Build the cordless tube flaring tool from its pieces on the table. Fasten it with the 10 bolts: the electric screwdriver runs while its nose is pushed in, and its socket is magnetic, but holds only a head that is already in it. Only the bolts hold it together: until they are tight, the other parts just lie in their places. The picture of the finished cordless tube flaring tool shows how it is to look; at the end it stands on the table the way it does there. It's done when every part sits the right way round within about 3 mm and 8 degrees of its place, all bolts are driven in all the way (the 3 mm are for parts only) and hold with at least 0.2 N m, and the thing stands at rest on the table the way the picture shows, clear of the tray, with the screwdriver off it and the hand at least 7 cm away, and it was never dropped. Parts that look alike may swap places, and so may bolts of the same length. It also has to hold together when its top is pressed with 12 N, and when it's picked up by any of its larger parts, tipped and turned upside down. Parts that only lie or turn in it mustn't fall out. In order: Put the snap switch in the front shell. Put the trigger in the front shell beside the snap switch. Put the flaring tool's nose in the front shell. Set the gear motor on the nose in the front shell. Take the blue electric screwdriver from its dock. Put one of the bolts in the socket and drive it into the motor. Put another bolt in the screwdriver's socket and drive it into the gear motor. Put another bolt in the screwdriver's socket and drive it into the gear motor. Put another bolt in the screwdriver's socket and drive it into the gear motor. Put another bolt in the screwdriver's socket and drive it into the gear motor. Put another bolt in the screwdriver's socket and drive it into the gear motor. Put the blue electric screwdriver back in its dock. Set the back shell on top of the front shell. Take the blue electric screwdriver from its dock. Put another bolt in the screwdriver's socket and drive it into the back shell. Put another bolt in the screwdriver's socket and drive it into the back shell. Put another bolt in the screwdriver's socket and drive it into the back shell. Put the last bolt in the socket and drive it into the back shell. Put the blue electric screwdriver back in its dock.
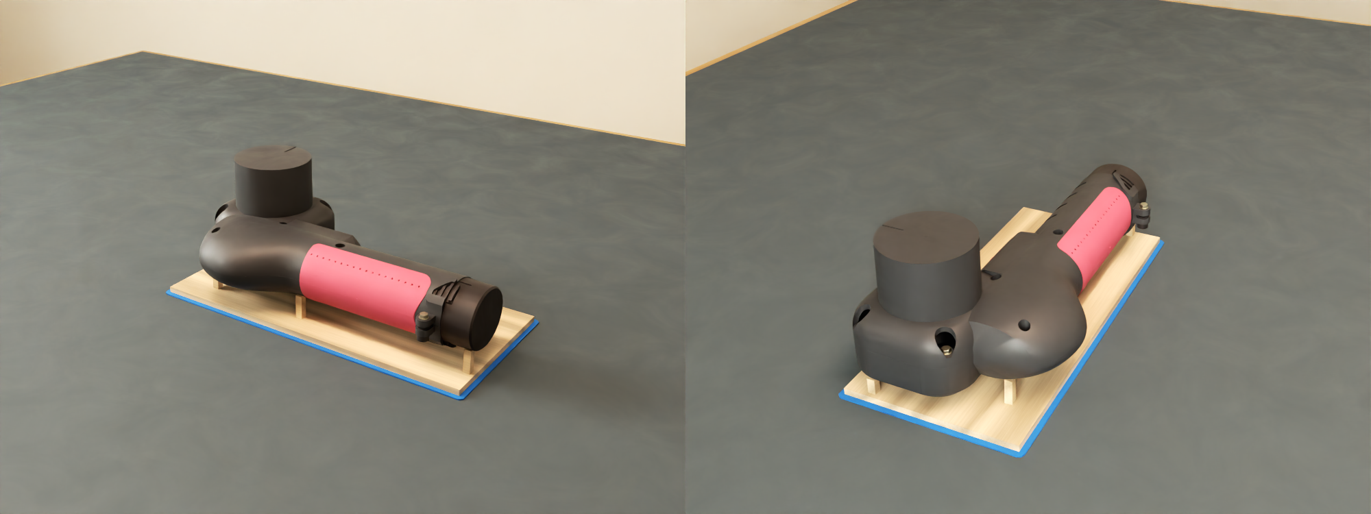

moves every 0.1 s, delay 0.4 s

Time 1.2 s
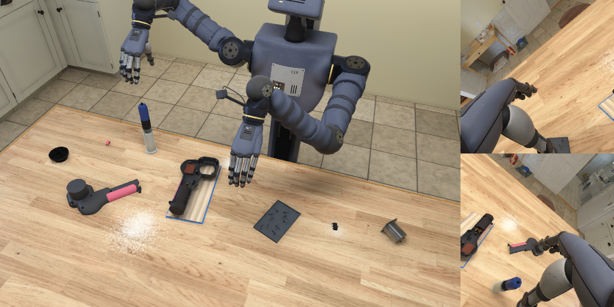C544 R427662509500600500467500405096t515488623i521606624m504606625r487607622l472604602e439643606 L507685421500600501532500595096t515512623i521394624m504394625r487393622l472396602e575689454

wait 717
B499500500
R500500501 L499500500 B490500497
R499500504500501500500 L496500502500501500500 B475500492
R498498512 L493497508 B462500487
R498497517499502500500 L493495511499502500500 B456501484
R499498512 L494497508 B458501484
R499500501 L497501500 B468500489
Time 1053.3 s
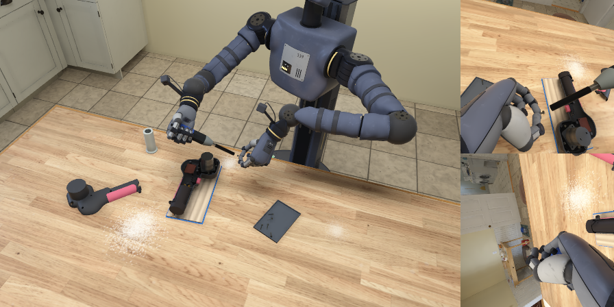C544 R463676441524475406443574466000t536565602i520539568m505537569r491532567l479529565e472709563 L508714458433567532514469594000t517461606i519450608m506455563r489457556l478458551e620667444

hold
Rr499507479
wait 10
Rm501508485
Rt498506495
Lt502486492
hold
hold
Rt499506497m500507485
hold
hold
Rt498506497
hold
Rm499507484
hold
hold
hold
hold
hold
hold
L500500500501499500500
L497499501502497500500
L496498501502496500500
Rm500507484 L497497500
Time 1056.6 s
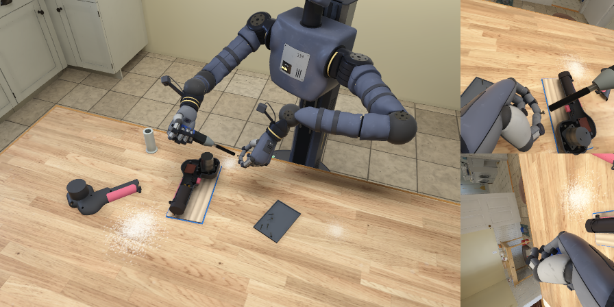C544 R463676441524475406443574466000t536565602i520539568m505537569r491532567l479529565e472709563 L508714458433567532514469594000t517461606i519449608m506455563r489457556l478458551e620667444

L498497500
L498497500
L497498500
L497499500
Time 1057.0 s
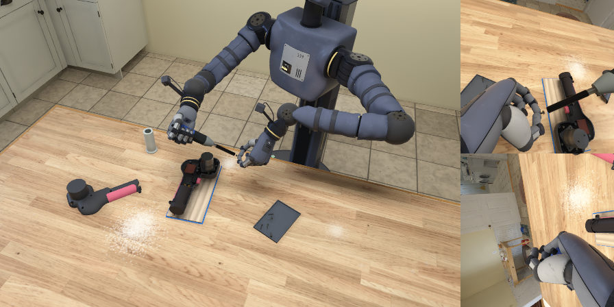C544 R463676441524475406443575466000t536565602i520539568m505537569r491532567l479529565e472709563 L506714458432567531511467594000t517461606i519449608m506455563r489457556l478458551e618667444

hold
L500499500497498500500
hold
L501500501504503500500
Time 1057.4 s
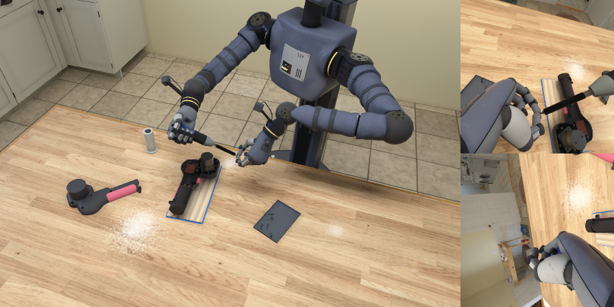C544 R463676441524475406443574466000t536565602i520539568m505537569r491532567l479529565e472709563 L505713458432567531511467594000t517461606i519449608m506455563r489457556l478458551e617667444

L500500501507505500500
L501500501501500500500
L500500502495496500500
L499500502495497500500
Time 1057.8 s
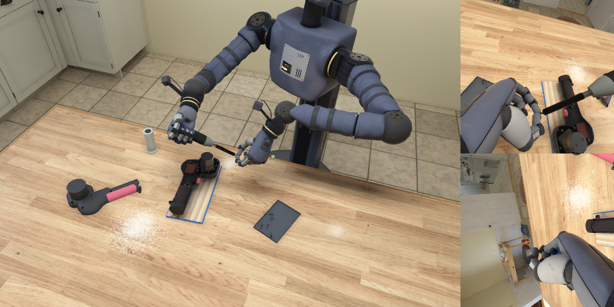C544 R463676441524475406443574465000t536565602i520539568m505537569r491532567l479529565e472709563 L505713458432566532511467594000t516461606i519449608m506455563r489457556l478458551e617667444

L499500500499500500500
L500500499505503500500
Rt498507495 L501500498507504501500t503487492
L500499500501501501500
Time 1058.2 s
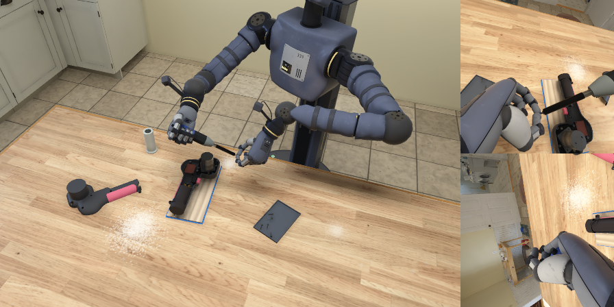C544 R463676441524475406443574466000t536565602i520539568m505537569r491532567l479529565e472709563 L505713458432567529510468594000t516461606i519449608m506455563r489457556l478458551e617667444

L499498501496498500500
hold
hold
hold
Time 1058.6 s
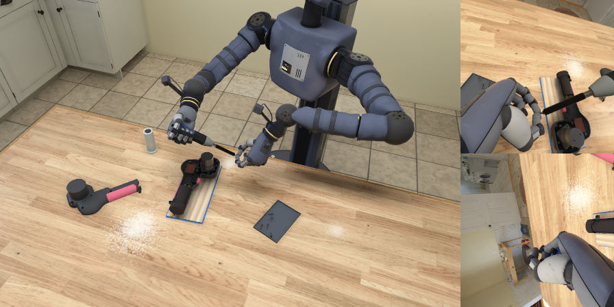C544 R464676441524475406442574465000t536565602i520539568m505537569r491532567l479529565e472709563 L505713458432565534513464593000t517461606i519450608m506455563r489457556l478458551e618667444

Rt499506496
hold
hold
Rt498506497
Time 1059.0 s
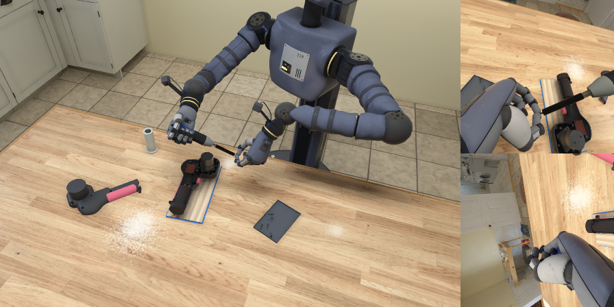C544 R463676441524475406443574465000t536566601i520539568m505537569r491532567l479529565e472709563 L505713458432566532511467594000t517461606i519450608m506455563r489457556l478458551e617667444

Rm501507485
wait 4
Rm500507484
hold
hold
hold
L500500501t502492496i502508495
Lt500499500i500501500
Rm499507484 Lt500501500i500499501
Lt500503500i500497501
Lt500505500i500496500
